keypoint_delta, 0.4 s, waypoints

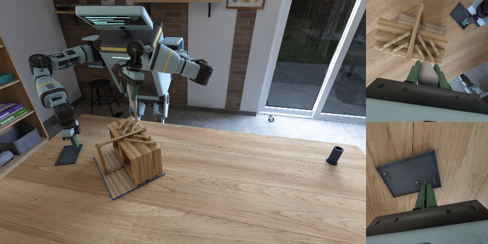R -574 674 821, -1 100 0, -14 0 99, 2. L -236 391 819, -20 97 -15, -61 0 79, 33. Base. Camera 1468, 0 54 84, 100 0 0

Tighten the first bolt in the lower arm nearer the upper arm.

R500501499500500495499500504 L498510498520499474480499526 B500500500
